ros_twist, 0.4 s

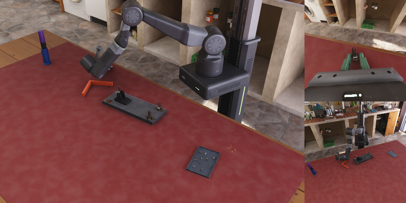R 482 -417 27, -65 -56 -51, -66 76 0, 26. Base. Camera 1080 1170 971, -40 -70 -59, -87 50 0

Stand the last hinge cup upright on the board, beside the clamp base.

twist: {linear: {x: -0.009, y: -0.008, z: 0.010}, angular: {x: 0.54, y: -0.63, z: 0.00}}
gripper: {position: 0.026}
cmd_vel: {linear: {x: 0.000, y: 0.000}, angular: {z: 0.000}}
